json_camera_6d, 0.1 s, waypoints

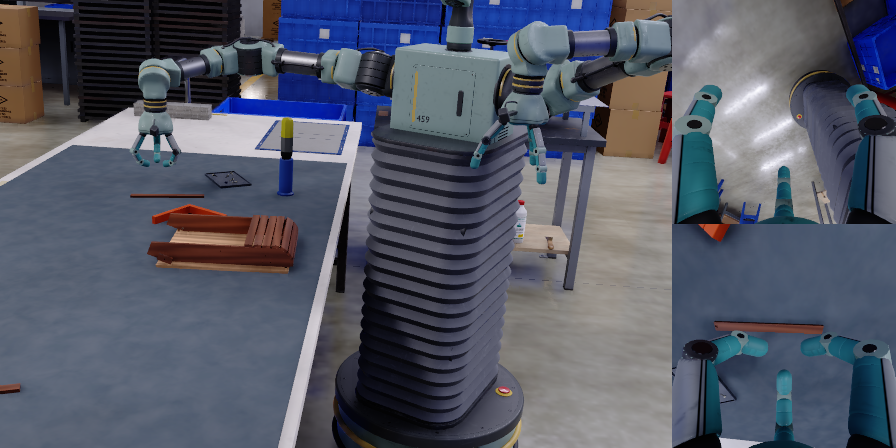R -486 -160 2083, -5 94 33, -94 -16 30, 40, tips 0 -28 133, 24 14 133, -24 14 133. L 364 -116 1546, -5 94 33, -99 -10 12, 142, tips 0 82 146, 71 -41 147, -71 -41 147. Base. Camera 652, 5 -94 -33
{"right": {"position": [-0.486, -0.160, 2.083], "rotation": [-0.339, 0.295, -0.893, -0.939, -0.159, 0.304], "gripper": 0.040, "thumb": [0.000, -0.028, 0.133], "index": [0.024, 0.014, 0.133], "middle": [-0.024, 0.014, 0.133]}, "left": {"position": [0.364, -0.116, 1.546], "rotation": [-0.141, 0.322, -0.936, -0.989, -0.095, 0.116], "gripper": 0.142, "thumb": [0.000, 0.082, 0.146], "index": [0.071, -0.041, 0.147], "middle": [-0.071, -0.041, 0.147]}, "base": [0.000, 0.000, 0.000]}

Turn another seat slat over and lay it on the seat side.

{"right": {"position": [-0.448, -0.124, 2.106], "rotation": [-0.326, 0.297, -0.898, -0.944, -0.155, 0.292], "gripper": 0.040, "thumb": [0.000, -0.028, 0.133], "index": [0.024, 0.014, 0.133], "middle": [-0.024, 0.014, 0.133]}, "left": {"position": [0.363, -0.116, 1.546], "rotation": [-0.132, 0.326, -0.936, -0.990, -0.087, 0.109], "gripper": 0.142, "thumb": [0.000, 0.082, 0.146], "index": [0.071, -0.041, 0.147], "middle": [-0.071, -0.041, 0.147]}, "base": [0.000, 0.000, 0.000]}
